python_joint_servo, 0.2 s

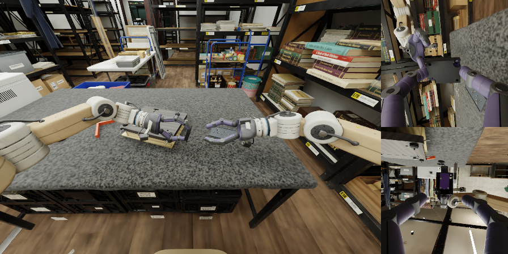R joints 80 50 -79 104 -23 24 -17, 460 -68 958, 16 95 -26, -99 17 0, 52, tips 0 -35 146, 0 34 146. L joints 84 27 -81 68 -41 52 52, 474 19 941, -17 -95 -26, 5 25 -97, 43, tips 0 30 146, 0 -30 146. Torso joints 376. Base. Head 0 39. Camera 122 -1 1256, 78 0 -63, 0 -100 0
right.servo_j([1.395, 0.876, -1.387, 1.807, -0.394, 0.417, -0.294])
right.gripper.move(0.052)
right.move_thumb(0.000, -0.035, 0.146)
right.move_index(0.000, 0.034, 0.146)
left.servo_j([1.472, 0.478, -1.411, 1.185, -0.708, 0.901, 0.899])
left.gripper.move(0.043)
left.move_thumb(0.000, 0.030, 0.146)
left.move_index(0.000, -0.030, 0.146)
torso.move(0.376)
base.move(0.000, 0.000, 0.000)
head.move(-0.002, 0.678)

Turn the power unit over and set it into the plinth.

right.servo_j([1.382, 0.880, -1.372, 1.808, -0.398, 0.422, -0.225])
left.gripper.move(0.028)
left.move_thumb(0.000, 0.009, 0.139)
left.move_index(0.000, -0.001, 0.136)
